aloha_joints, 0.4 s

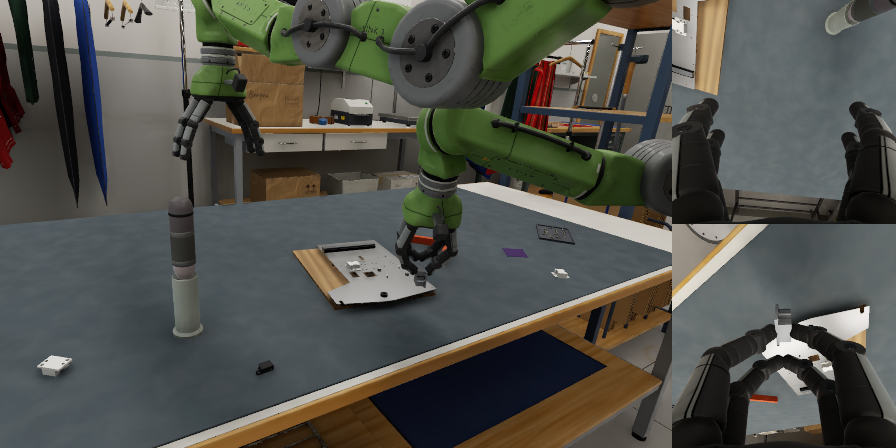R joints -53 -24 77 52 28 -129 36, 383 75 116, 26 -15 -95, 51 86 0, 10, tips 18 -13 146, 18 13 146, -18 4 146, -18 -7 146. L joints 14 54 36 18 52 -138 -44, 670 344 276, 0 1 -100, -15 99 1, 126, tips 18 74 147, 18 -74 147, -18 -74 147, -18 74 147. Torso joints 711. Base. Camera -126 566 404, 81 -50 -31, -51 -86 6
[0.248, 0.935, 0.623, 0.321, 0.911, -2.401, -0.765, 1.00, 0.018, 0.074, 0.147, 0.018, -0.074, 0.147, -0.018, -0.074, 0.147, -0.018, 0.074, 0.147, -0.926, -0.414, 1.339, 0.915, 0.496, -2.257, 0.623, 0.08, 0.018, -0.013, 0.146, 0.018, 0.013, 0.146, -0.018, 0.004, 0.146, -0.018, -0.007, 0.146, 0.711, 0.000, 0.000, 0.000]

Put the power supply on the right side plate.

[0.251, 0.937, 0.619, 0.322, 0.911, -2.398, -0.769, 1.00, 0.018, 0.074, 0.147, 0.018, -0.074, 0.146, -0.018, -0.074, 0.146, -0.018, 0.074, 0.146, -0.929, -0.408, 1.338, 0.910, 0.496, -2.259, 0.626, 0.00, 0.018, 0.000, 0.141, 0.018, -0.006, 0.138, -0.018, -0.015, 0.136, -0.018, 0.012, 0.136, 0.711, 0.000, -0.033, 0.000]
